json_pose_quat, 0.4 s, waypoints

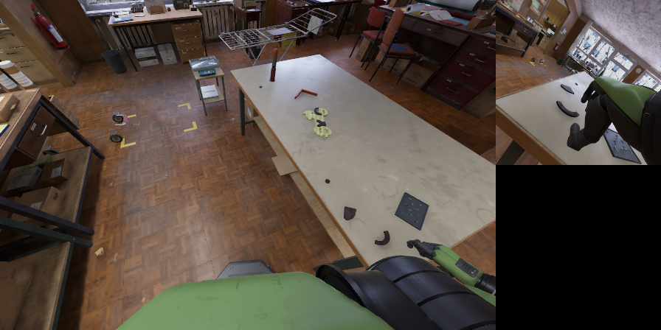R 163 -591 815, 40 18 -90, 79 42 44, 31, tips 16 15 108, 16 79 109, 6 44 74, -10 40 66. Base. Head -5 54. Camera 123 -7 1469, 59 -5 -81, -9 -100 0
{"arm": {"position": [0.163, -0.591, 0.815], "rotation": [0.129, 0.504, 0.833, 0.186], "gripper": 0.031, "thumb": [0.016, 0.015, 0.108], "index": [0.016, 0.079, 0.109], "middle": [0.006, 0.044, 0.074], "ring": [-0.010, 0.040, 0.066]}, "base": [0.000, 0.000, 0.000], "head": [-0.086, 0.941]}

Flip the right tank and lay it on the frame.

{"arm": {"position": [0.190, -0.585, 0.813], "rotation": [0.160, 0.461, 0.858, 0.162], "ring": [-0.010, 0.040, 0.065]}, "base": [0.000, 0.000, -0.001]}
